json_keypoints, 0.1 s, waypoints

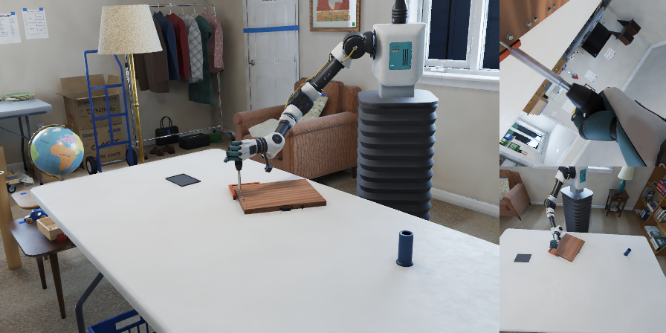R 385 -696 174, 3 -100 -3, 100 3 2, 0, tips 35 64 103, 20 38 68, 5 37 67, -10 34 62, -23 34 57. Base. Camera 2206 -254 692, -94 -17 -29, -17 98 -4
{"arm": {"points": [381.0, -576.2, 177.5, 375.0, -696.4, 173.9, 395.0, -695.8, 174.3], "thumb": [34.9, 64.0, 102.7], "index": [19.9, 37.8, 67.9], "middle": [4.9, 37.1, 67.4], "ring": [-9.5, 34.0, 61.7], "little": [-22.7, 34.0, 56.8]}, "base": [0.0, 0.0, 0.000]}

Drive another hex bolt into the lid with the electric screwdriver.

{"arm": {"points": [381.3, -576.3, 178.4, 375.0, -696.4, 174.0, 395.0, -695.8, 174.2], "thumb": [34.1, 65.3, 101.9], "index": [21.1, 46.8, 57.0], "middle": [4.6, 45.1, 57.4], "ring": [-10.4, 43.1, 51.0], "little": [-22.5, 42.9, 51.3]}, "base": [0.0, 0.1, 0.000]}
